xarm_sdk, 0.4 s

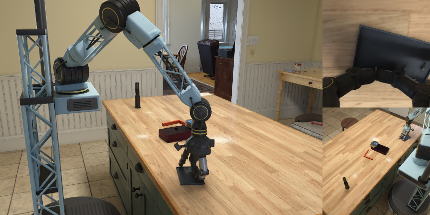R 490 -542 775, 0 0 -100, 7 100 0, 0, tips 0 -13 158, 30 115 165, 0 10 160, -30 114 166. Camera -14 -1526 1362, 32 91 -26, 94 -33 0
arm.set_servo_cartesian([490.5, -542.2, 775.2, -179.9, -0.3, 176.1])
arm.set_gripper_position(0)
arm.move_thumb(0.0, -12.9, 158.3)
arm.move_index(30.3, 114.8, 165.3)
arm.move_middle(0.0, 9.8, 160.4)
arm.move_ring(-30.3, 114.1, 165.6)

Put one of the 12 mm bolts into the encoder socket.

arm.set_servo_cartesian([490.3, -542.5, 778.8, -179.9, -0.2, 176.2])
arm.move_thumb(0.0, -11.5, 157.4)
arm.move_index(30.3, 118.0, 162.5)
arm.move_middle(0.0, 7.8, 159.2)
arm.move_ring(-30.3, 113.8, 165.9)
